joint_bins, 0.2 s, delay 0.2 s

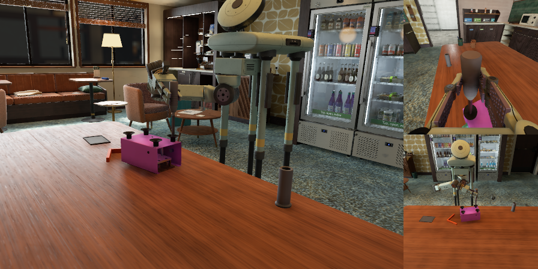R joints 60 87 -68 121 -62 43 -20, 681 204 274, 23 91 -35, 97 -25 1, 31. Torso joints 582. Base. Camera 1324 1181 419, -61 -76 -24, -78 62 2

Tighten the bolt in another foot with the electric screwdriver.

128 128 128 128 128 128 128 0 128 128 128 128
